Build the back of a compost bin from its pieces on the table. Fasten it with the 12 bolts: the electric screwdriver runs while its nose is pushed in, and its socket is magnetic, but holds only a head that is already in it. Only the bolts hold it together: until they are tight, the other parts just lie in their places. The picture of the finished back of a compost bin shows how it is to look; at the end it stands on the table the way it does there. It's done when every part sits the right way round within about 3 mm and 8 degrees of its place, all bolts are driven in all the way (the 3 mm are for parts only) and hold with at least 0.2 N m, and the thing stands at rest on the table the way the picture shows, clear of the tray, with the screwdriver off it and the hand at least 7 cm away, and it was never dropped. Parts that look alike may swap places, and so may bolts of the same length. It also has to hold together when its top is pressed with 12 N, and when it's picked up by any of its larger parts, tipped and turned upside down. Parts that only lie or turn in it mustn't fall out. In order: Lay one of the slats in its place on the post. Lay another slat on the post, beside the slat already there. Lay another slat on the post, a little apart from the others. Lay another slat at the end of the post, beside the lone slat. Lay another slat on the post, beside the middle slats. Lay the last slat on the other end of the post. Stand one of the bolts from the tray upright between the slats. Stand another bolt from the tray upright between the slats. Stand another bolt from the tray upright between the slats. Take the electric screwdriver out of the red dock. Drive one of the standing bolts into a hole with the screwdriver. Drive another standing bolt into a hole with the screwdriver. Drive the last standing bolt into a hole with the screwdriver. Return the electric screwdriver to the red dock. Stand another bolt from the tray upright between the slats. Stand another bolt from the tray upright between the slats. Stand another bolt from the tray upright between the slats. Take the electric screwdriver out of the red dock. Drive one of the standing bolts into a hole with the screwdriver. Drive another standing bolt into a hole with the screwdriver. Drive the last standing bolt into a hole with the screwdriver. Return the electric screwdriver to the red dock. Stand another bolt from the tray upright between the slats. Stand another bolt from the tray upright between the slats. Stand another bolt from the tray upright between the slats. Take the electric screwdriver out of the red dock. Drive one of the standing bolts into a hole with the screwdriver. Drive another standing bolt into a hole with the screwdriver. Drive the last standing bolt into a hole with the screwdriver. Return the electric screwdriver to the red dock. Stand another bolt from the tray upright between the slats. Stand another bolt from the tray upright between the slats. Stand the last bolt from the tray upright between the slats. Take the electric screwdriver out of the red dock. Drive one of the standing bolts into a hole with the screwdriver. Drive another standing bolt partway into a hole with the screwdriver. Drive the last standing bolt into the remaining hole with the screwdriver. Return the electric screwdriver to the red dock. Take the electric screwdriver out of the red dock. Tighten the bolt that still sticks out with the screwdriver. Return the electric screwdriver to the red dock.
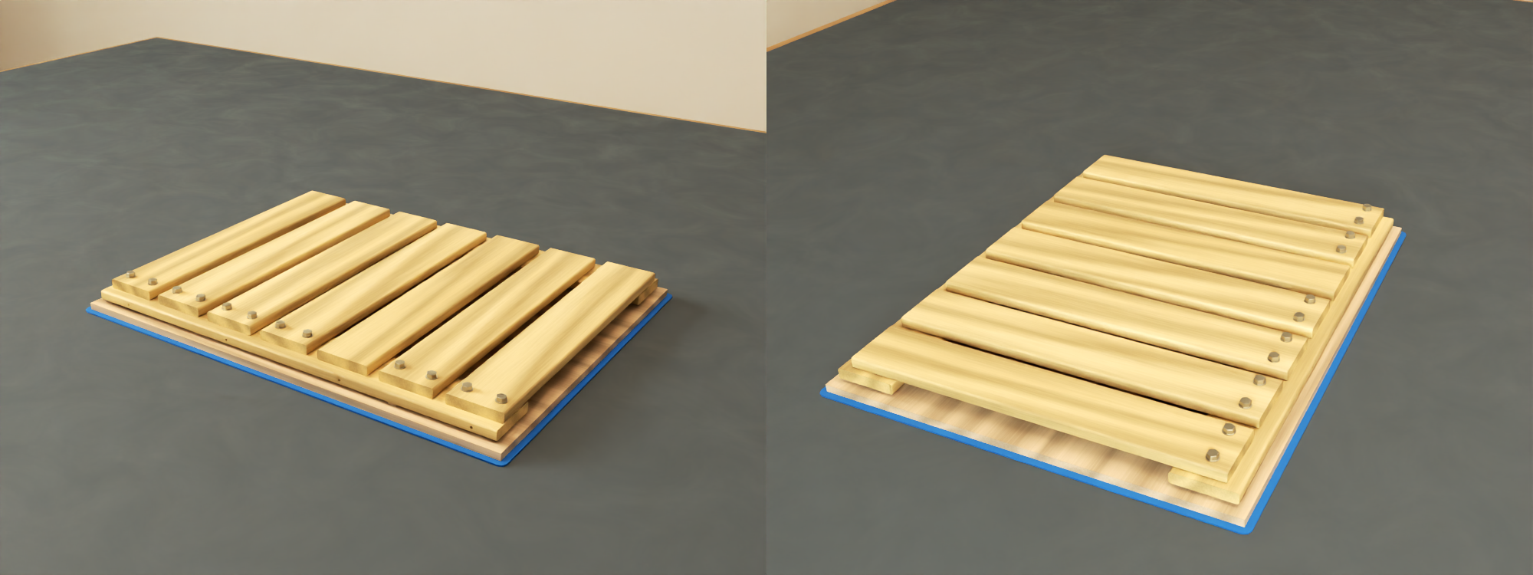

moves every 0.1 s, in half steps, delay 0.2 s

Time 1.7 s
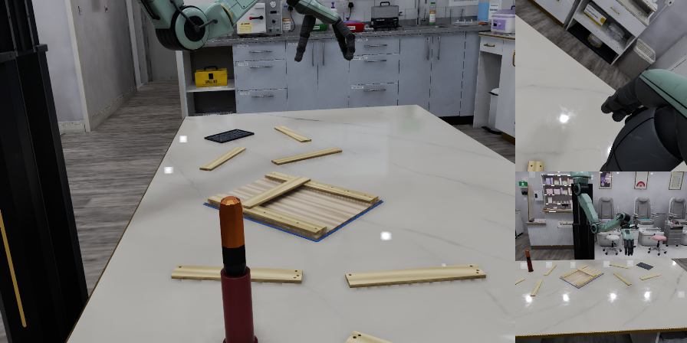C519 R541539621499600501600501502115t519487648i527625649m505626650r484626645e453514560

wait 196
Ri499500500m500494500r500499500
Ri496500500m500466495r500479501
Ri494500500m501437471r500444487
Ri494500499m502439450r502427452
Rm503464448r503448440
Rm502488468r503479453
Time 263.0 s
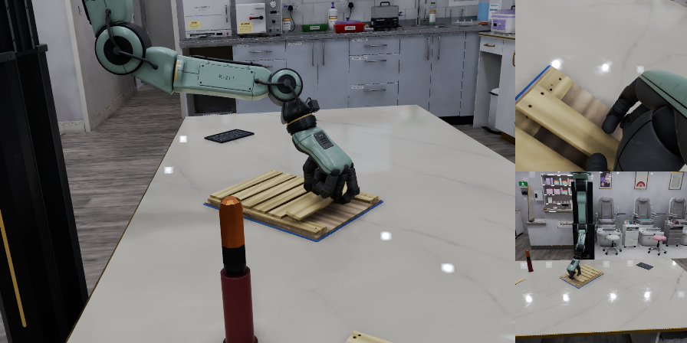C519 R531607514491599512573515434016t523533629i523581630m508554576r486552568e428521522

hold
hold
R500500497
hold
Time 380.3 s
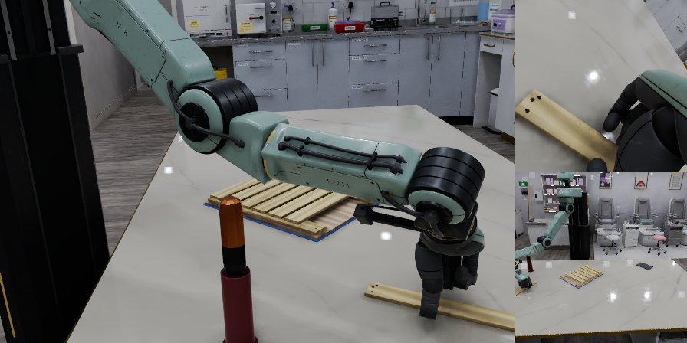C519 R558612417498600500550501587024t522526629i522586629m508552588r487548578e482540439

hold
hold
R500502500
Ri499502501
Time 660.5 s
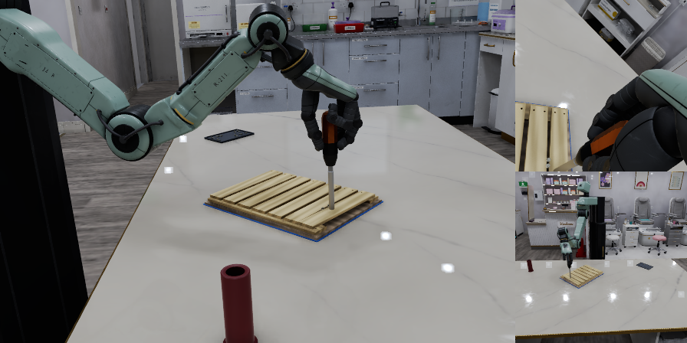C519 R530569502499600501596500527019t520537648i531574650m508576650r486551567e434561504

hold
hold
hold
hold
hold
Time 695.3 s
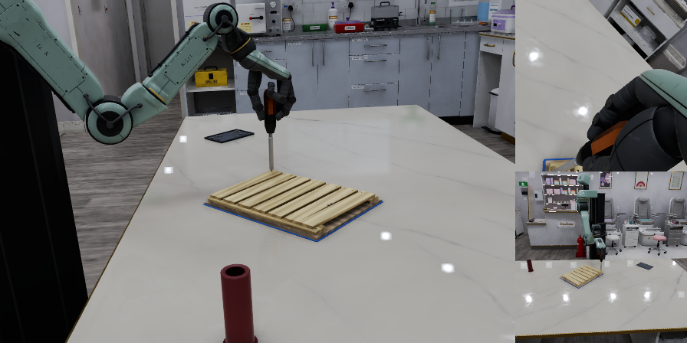C519 R501568570495600499596505528019t520537648i531573649m508576649r486551567e411561537

hold
hold
R499510498
hold
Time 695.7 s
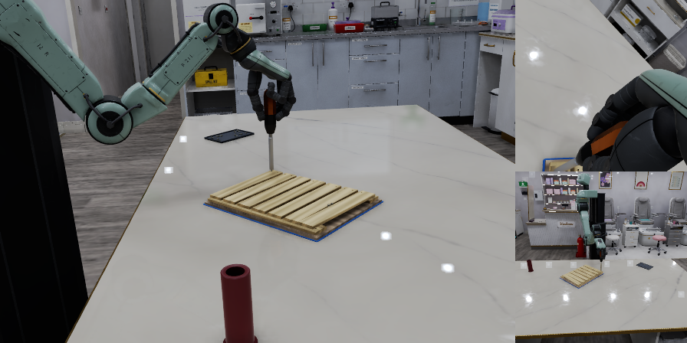C519 R501568570495600498596505528019t520537648i531573649m508576649r486551567e411561537

hold
hold
hold
hold
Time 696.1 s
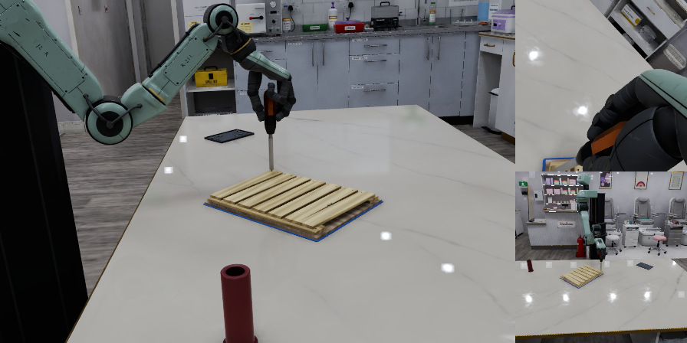C519 R501569570495600498596505528019t520537648i531573649m508576649r486551567e411561537

R497510500
hold
hold
R500510500
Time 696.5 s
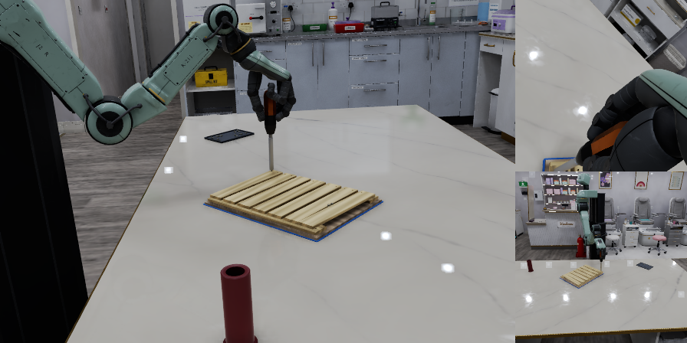C519 R501569570495600498596505528019t520537648i531573649m508576649r486551567e411561537

hold
hold
Ri497483494
hold
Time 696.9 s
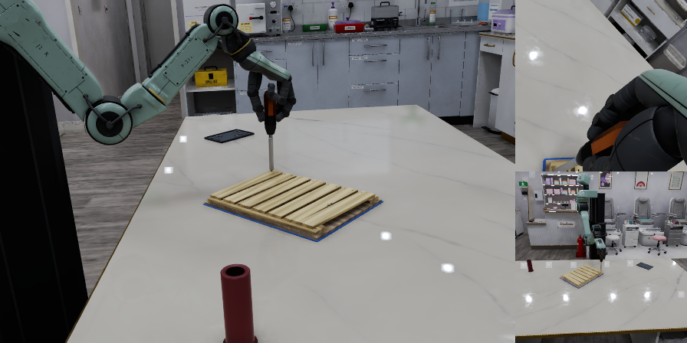C519 R501569570495600498596505528019t520537648i531573649m508576649r486551567e411561537

R499510498
hold
hold
hold
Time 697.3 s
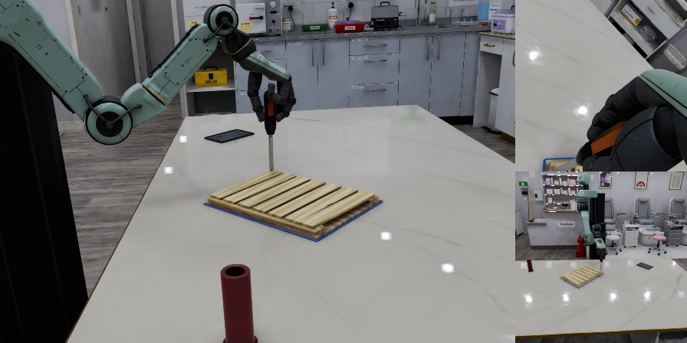C519 R501569570495600498596505528019t520537648i531573649m508576649r486551567e411561537

hold
R497510500
hold
hold
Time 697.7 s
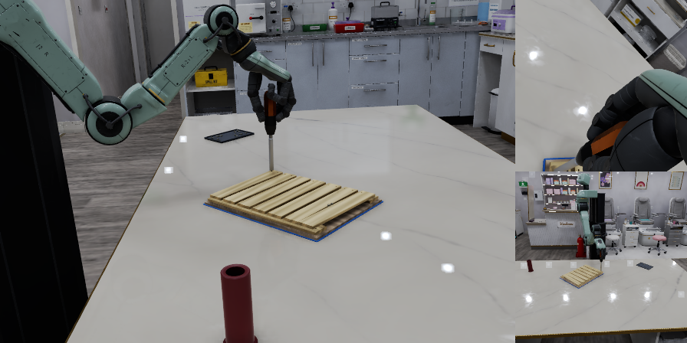C519 R501569570495600498596505528019t520537648i531573649m508576649r486551567e410561537

R499510498
hold
hold
hold
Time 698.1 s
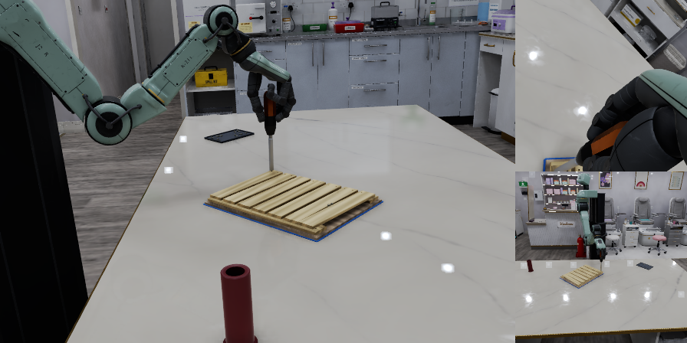C519 R501569570495600498596505528019t520536648i531573649m508576649r486551567e410561537

hold
hold
R499510498
hold
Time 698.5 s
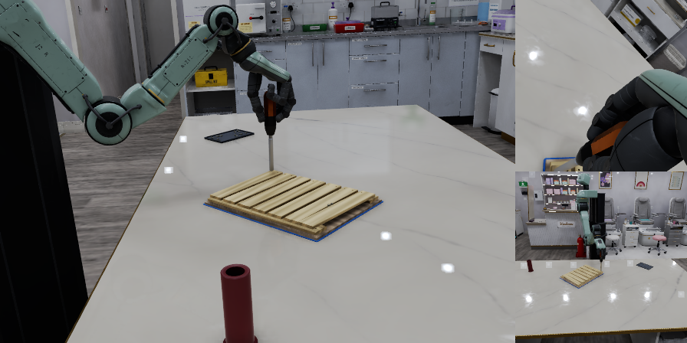C519 R501569570495600498596505528019t520536648i531573649m508576649r486551567e410561537

hold
R498510501
hold
R499510498
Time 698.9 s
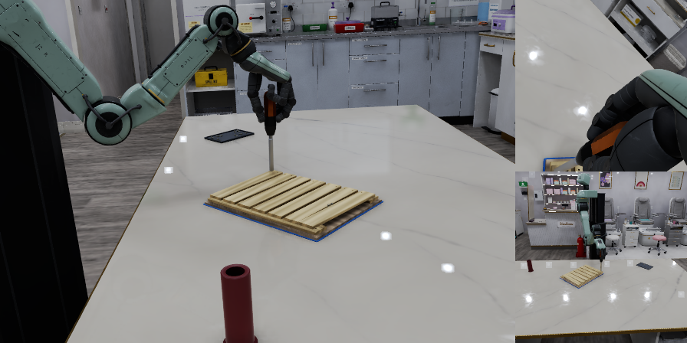C519 R501570570495600498596505528019t520536648i531573649m508576649r486551567e410561537

R499510498
hold
hold
hold
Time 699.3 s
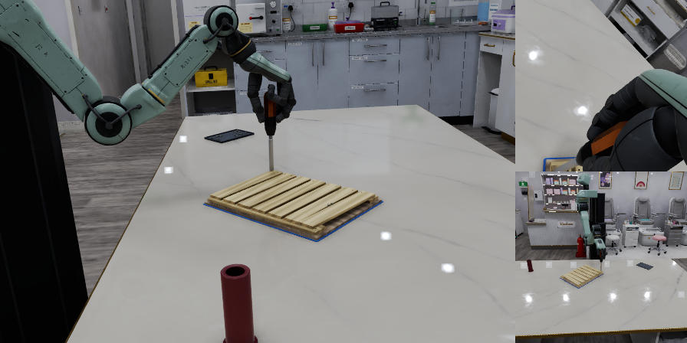C519 R501570570495600498596505528019t520536648i531573649m508576649r486551567e410561537

R499510498
hold
hold
hold
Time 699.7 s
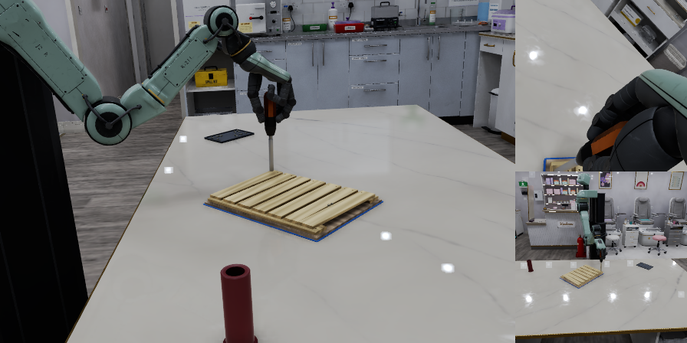C519 R501570570495600498596505528019t520536648i531573649m508576649r486551567e410561537

R497510500t504539483
hold
R499510498
Ri497485494
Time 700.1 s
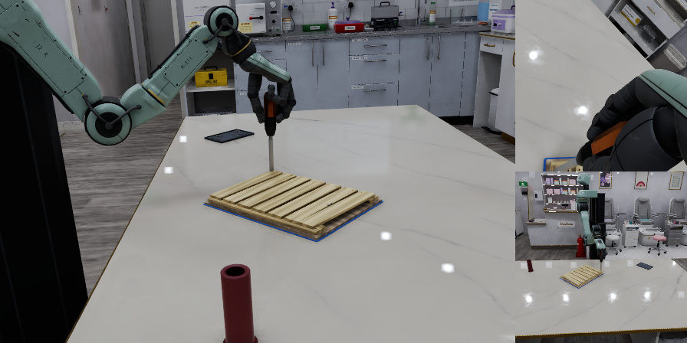C519 R501570570495600498596505528019t520537648i531573649m508576649r486551567e410561537

R500510497t521537485i497491496m498475488
Rt525537485
R499510498i497488495
Rt511537484i496482493m501478489
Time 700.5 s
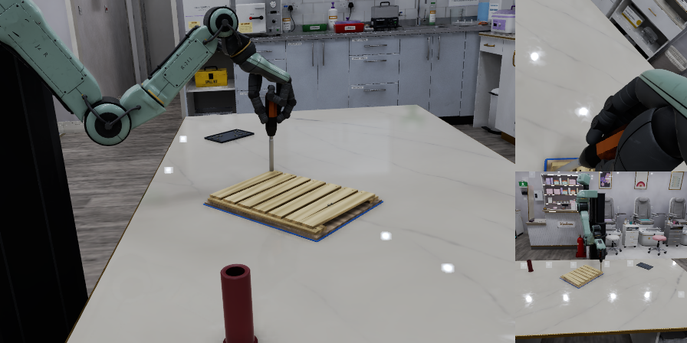C519 R501570570495600498596505528018t513538648i531571649m506578649r486551567e410561536

Rt505536485m502479490
Ri496479492m502480490
hold
Rt503536484
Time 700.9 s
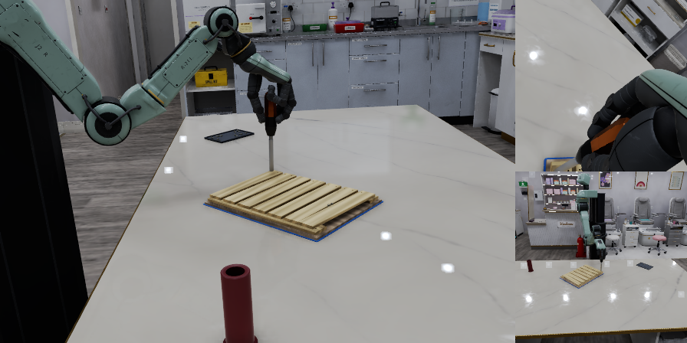C519 R501570570495600498596505528018t522538648i531575650m506576649r486551567e410561537

hold
hold
hold
hold
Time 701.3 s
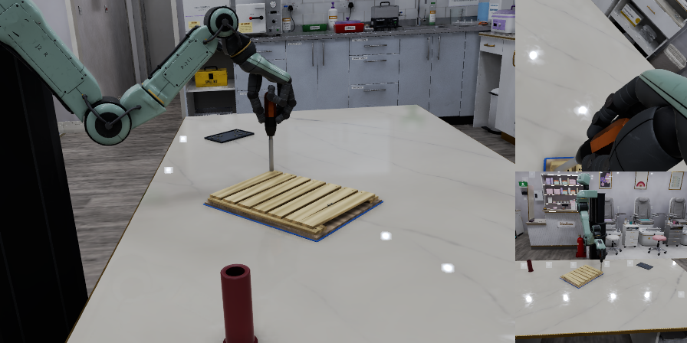C519 R501570570495600498596505528018t522538648i532574649m507576649r486551567e410561537

hold
hold
R499512498t503536485
hold
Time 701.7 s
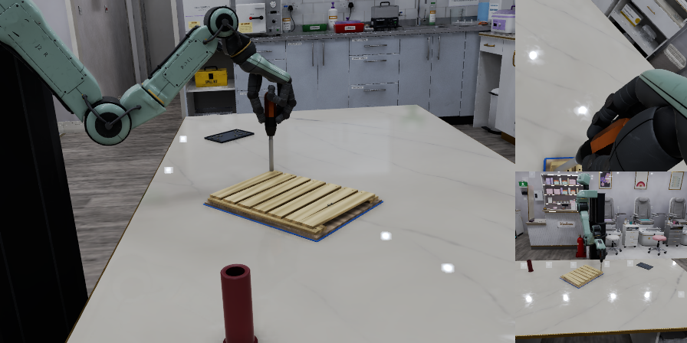C519 R501570570495600498596505528018t521538648i532574649m507576649r486551567e410561537

R497510500
hold
hold
hold
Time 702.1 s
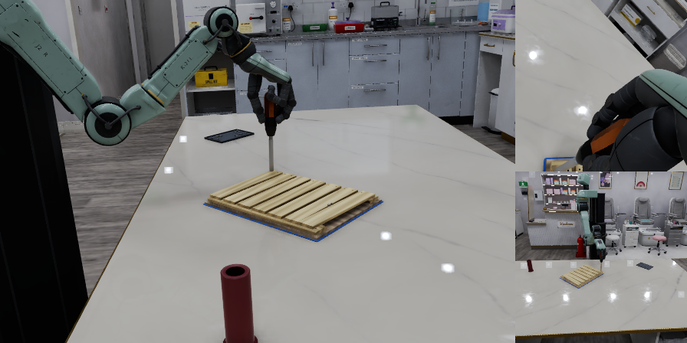C519 R501570570495600498596505528018t520538648i532574649m507576649r486551567e410561537

hold
hold
hold
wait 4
Rt503536485
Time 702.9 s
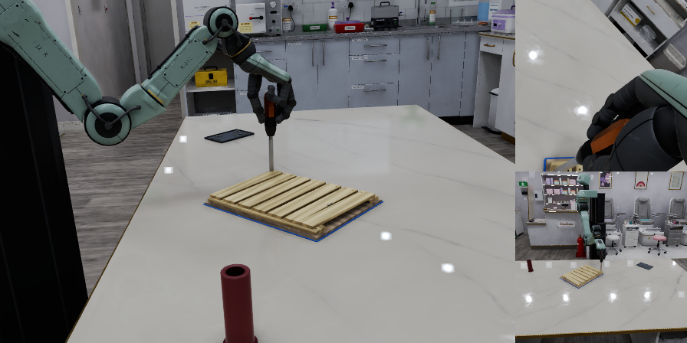C519 R501570570495600498596505528018t520538648i532574649m507576649r486551567e410561537

hold
hold
hold
Rt505536485
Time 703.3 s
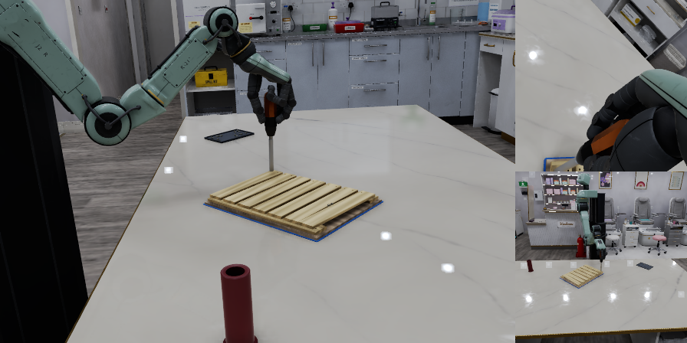C519 R501570570495600498596505528018t519538648i532573649m507577649r486551567e410561537

hold
Rt506536485
hold
hold
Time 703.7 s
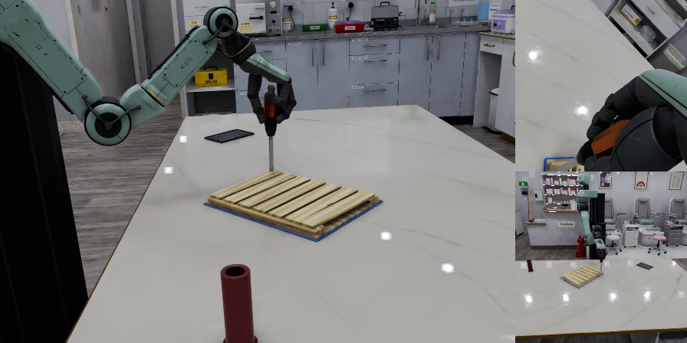C519 R501570570495600498596505528018t518538648i532573649m507577649r486551567e410561537

hold
hold
hold
Rm500478489
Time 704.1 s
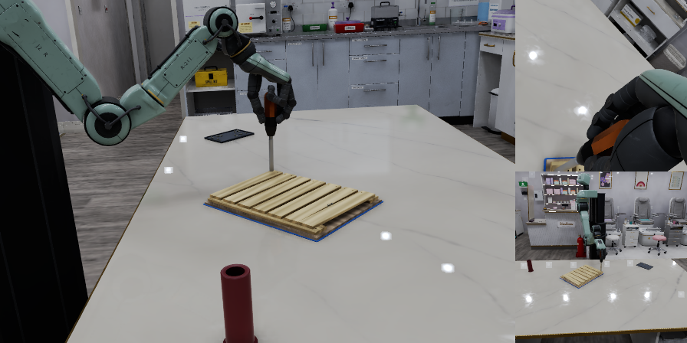C519 R501570570495600498596505528018t518538648i532573649m507577649r486551567e410561537

hold
hold
Rt507536485
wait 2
Ri495480492
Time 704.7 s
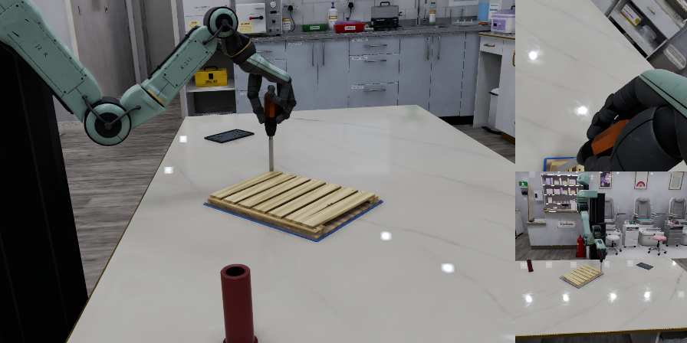C519 R501570570495600498596505528018t519538648i532573649m507577649r486551567e410561537

hold
R499508498
R499498498
R499486498
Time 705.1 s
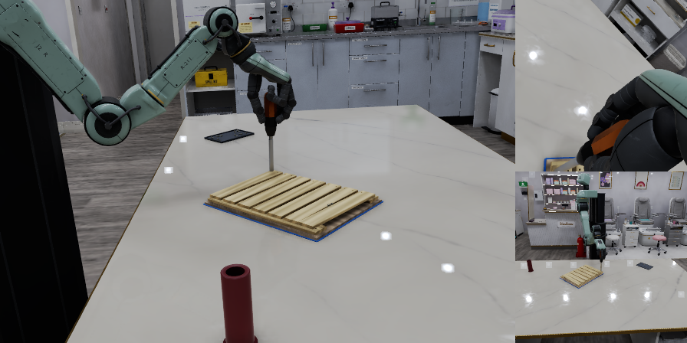C519 R501570570495600498596505528019t519538648i530574649m506576649r486551567e410561537

R499478498
R500468500
R499468498
R501474492
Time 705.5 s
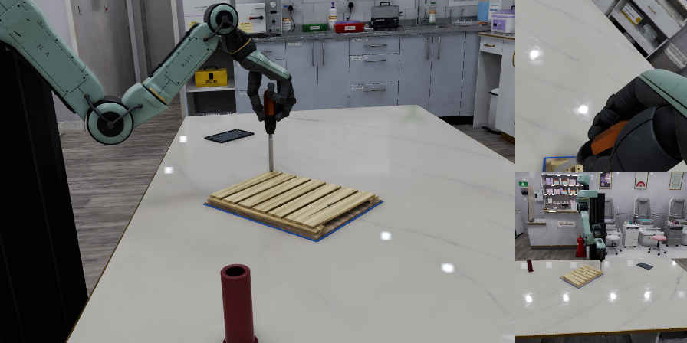C519 R501567570494600498596506528019t519537648i530574649m506576649r486551567e412560537

R512482473
R525488453
R533494437
R536498428502500499500
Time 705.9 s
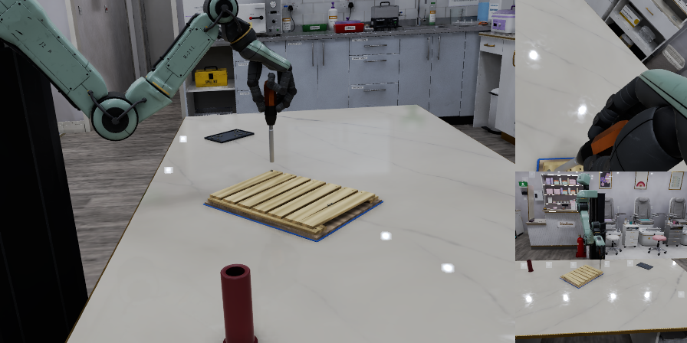C519 R503562566494600498596506528019t519537648i530574649m506576649r486551567e416558535

R536498422t505537485
R536498422
R536498422
R537498424
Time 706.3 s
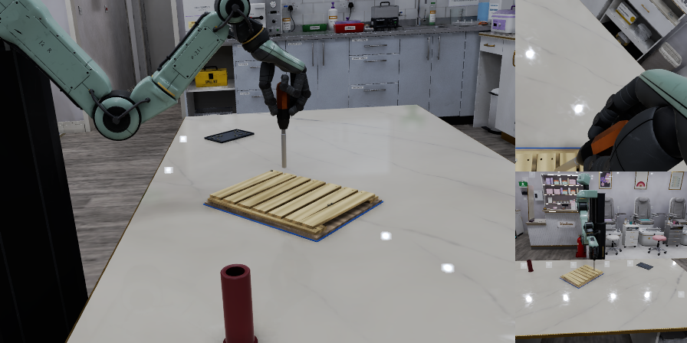C519 R511562550495600499596506528019t519537648i530574649m506576649r486551567e420556527

R539498425
R538500428
R537500427
R537498427500500497500
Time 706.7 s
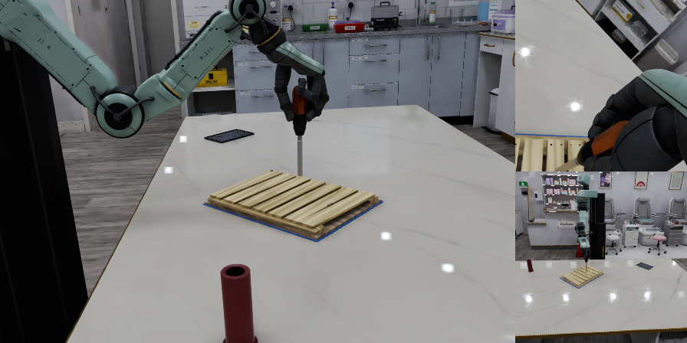C519 R519562533494600499596506528019t518537648i530573649m506576649r486551567e426552519

R539496425
R537498427
R532502436
R524508446
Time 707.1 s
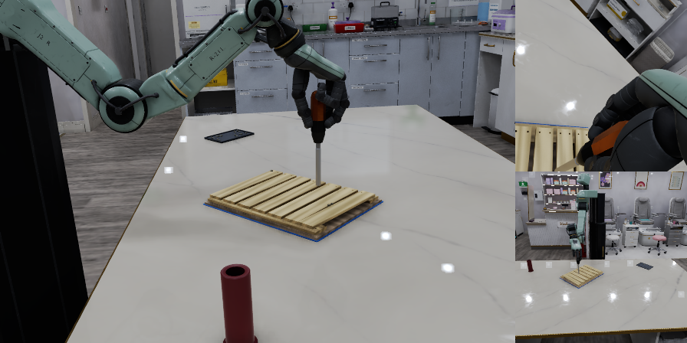C519 R528562516495600499596505528019t518537648i530573649m506576649r486551567e431547511

R514512469
R506514491
R500510500
hold
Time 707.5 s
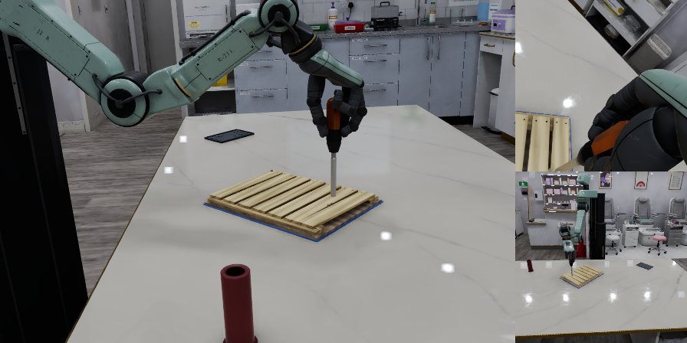C519 R533565507495600499596505528019t518537648i530573649m506576649r486551567e432545507

Rt507537484
hold
hold
hold
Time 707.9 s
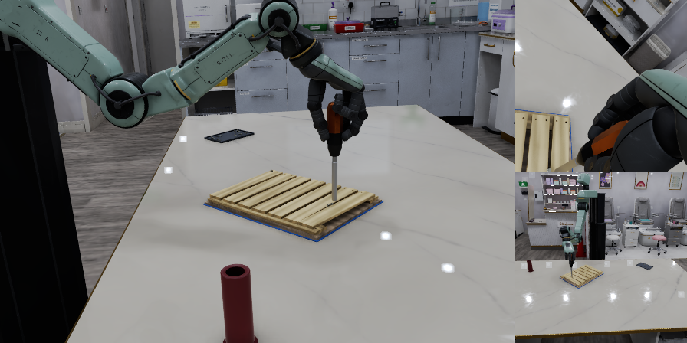C519 R533566507496600499596505528019t518537648i530573649m506576649r486551567e432545507

hold
Rt507537485
hold
hold
hold
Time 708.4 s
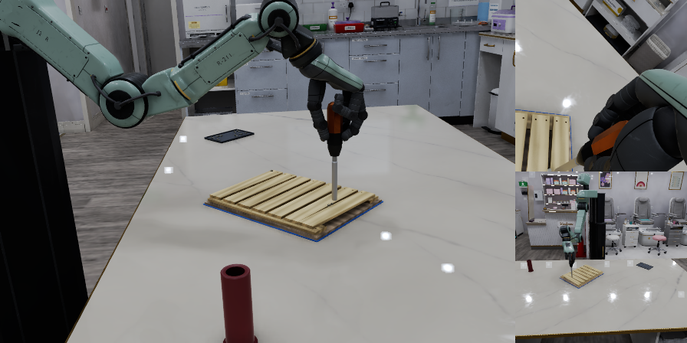C519 R533566507496600499596505528019t519537648i530574649m506576649r486551567e432545508

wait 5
Rt506537484
hold
hold
hold
Rt505537485
hold
hold
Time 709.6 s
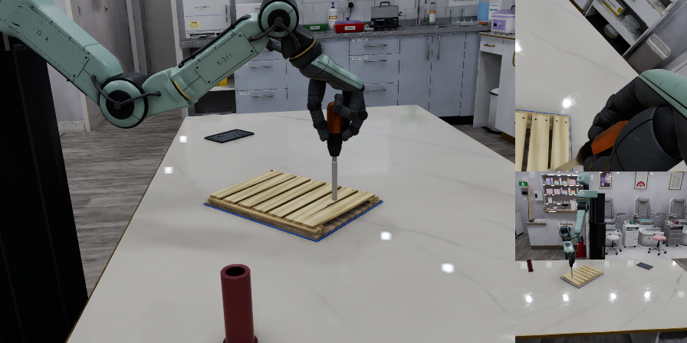C519 R533566507496600499596505528019t519537648i530574649m506576649r486551567e432545508

hold
hold
hold
R500500500
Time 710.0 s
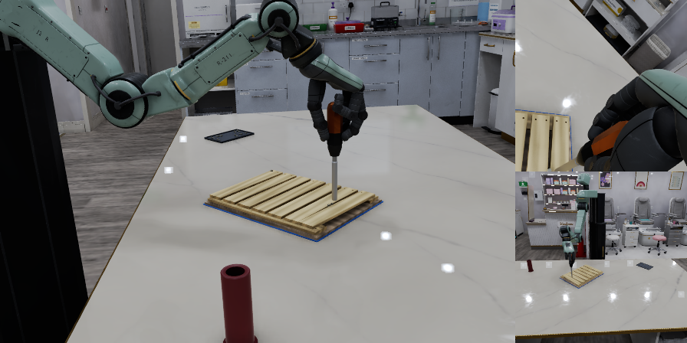C519 R533566507496600499596505528019t518537648i530573649m506576649r486551567e432545508

R503508500
R504514502
R503514500t507537485
R500508500
R500502500
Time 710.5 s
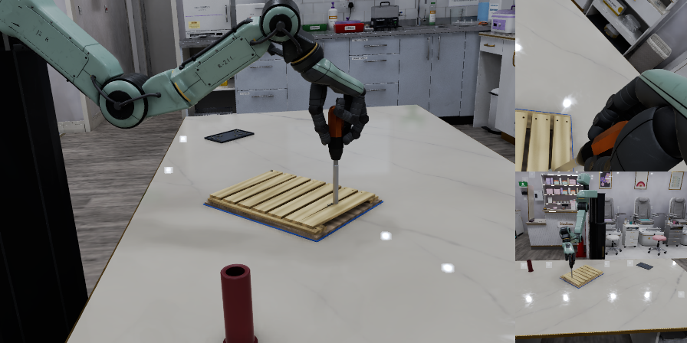C519 R534569507495600499596505528019t518537648i530573649m506576649r486551567e432545508

R500500500
hold
hold
hold
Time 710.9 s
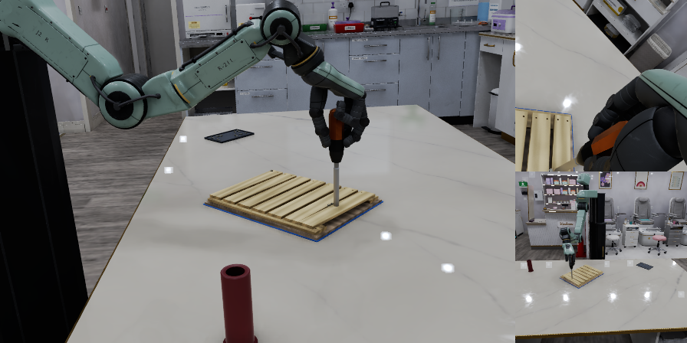C519 R534569507496600499596505528019t519537648i530573649m506576649r486551567e431546508

Ri497479492
hold
hold
hold
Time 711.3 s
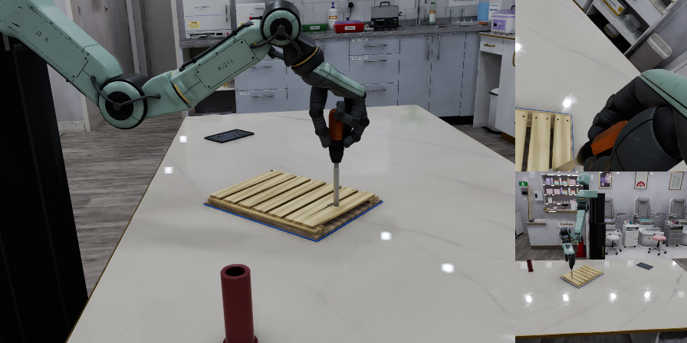C519 R534569507496600499596505528019t519537648i531573649m506576649r486551567e431546508

hold
Ri496479491
hold
hold
hold
